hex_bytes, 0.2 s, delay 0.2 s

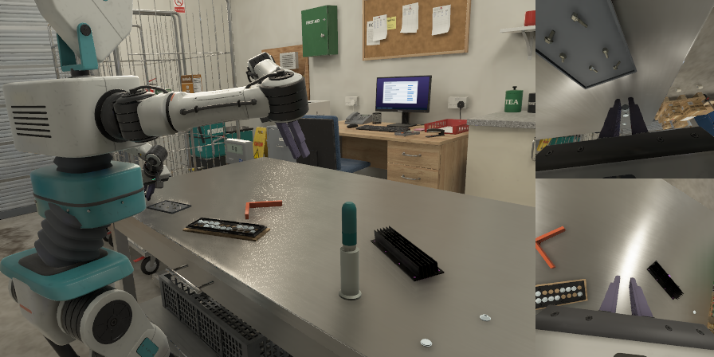R 79 220 1140, 36 92 12, 73 -20 -65, 22. L -521 451 1582, -42 74 52, -78 0 -63, 18. Base. Camera 472, -1 25 97, 100 6 0

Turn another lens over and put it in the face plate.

800800800800800800D4D81E803826800800800E66800800800
